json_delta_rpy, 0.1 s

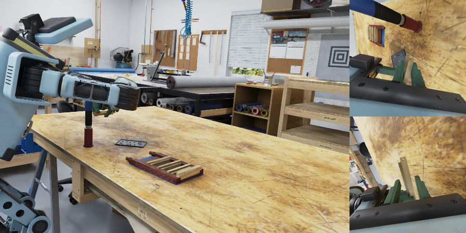R 495 -1 144, 0 71 -71, 0 -71 -71, 36. L 449 9 143, 1 -70 -71, -1 71 -70, 17. Base. Camera -291 -1409 447, 67 72 -19, 74 -67 6

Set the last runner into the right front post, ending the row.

{"right": {"grip": 0.01}, "left": {"grip": 0.00}}
